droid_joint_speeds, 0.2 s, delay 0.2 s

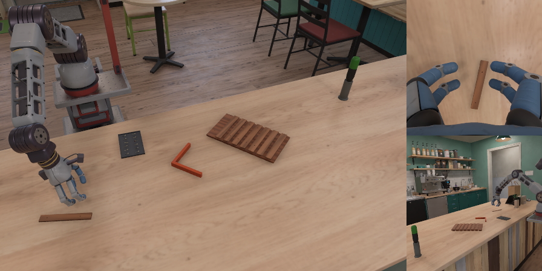R joints 13 48 79 22 53 -21, 973 -81 90, 9 28 -95, 99 -11 7, 54, tips 18 -35 135, 18 35 135, -18 36 135, -18 -36 135. Torso joints 355. Base. Camera 1758 40 928, -70 28 -66, 38 93 0

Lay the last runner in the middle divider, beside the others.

[0.11, 0.13, -0.24, -0.02, 0.17, 0.22, 0.57, 0.000, 0.000, 0.000, 0.000, 0.000, 0.000, 0.000, 0.000, 0.000, 0.000, 0.000, 0.000, 0.000, 0.000, 0.000, 0.00]
